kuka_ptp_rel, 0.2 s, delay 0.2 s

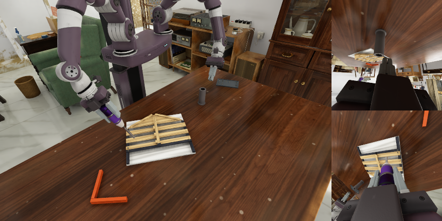R joints 71 29 31 86 34 47 -47, 272 -524 977, 35 25 -90, -69 -58 -42, 35. L joints 3 41 37 84 75 46 17, 462 58 908, 9 -68 -72, 100 2 10, 2. Torso joints 776. Base. Camera 753 -846 1423, -44 64 -63, 84 53 -5

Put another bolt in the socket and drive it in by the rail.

R: PTP_REL {A1 -5.53, A2 -2.96, A3 1.67, A4 2.92, A5 2.76, A6 -1.14, A7 -2.06}
R: GRIP(0.0)
L: PTP_REL {A1 -0.15, A2 -0.05, A3 0.09, A4 0.03, A5 0.20, A6 -0.06, A7 -0.08}
L: GRIP(0.0)
